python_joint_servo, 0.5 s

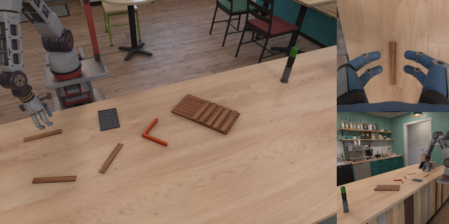R joints 26 27 124 21 37 -42, 706 -136 80, 1 23 -97, 100 -2 1, 47, tips 18 -32 135, 18 31 135, -18 32 135, -18 -32 135. Torso joints 355. Base. Camera 1758 40 928, -70 28 -66, 38 93 0
arm.servo_j([0.448, 0.476, 2.158, 0.366, 0.638, -0.737])
arm.gripper.move(0.047)
arm.move_thumb(0.018, -0.032, 0.135)
arm.move_index(0.018, 0.031, 0.135)
arm.move_middle(-0.018, 0.032, 0.135)
arm.move_ring(-0.018, -0.032, 0.135)
torso.move(0.355)
base.move(0.000, 0.000, 0.000)

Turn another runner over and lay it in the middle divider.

arm.servo_j([0.560, 0.513, 2.072, 0.384, 0.754, -0.848])
arm.gripper.move(0.055)
arm.move_thumb(0.018, -0.035, 0.135)
arm.move_index(0.018, 0.036, 0.135)
arm.move_middle(-0.018, 0.035, 0.135)
arm.move_ring(-0.018, -0.035, 0.135)
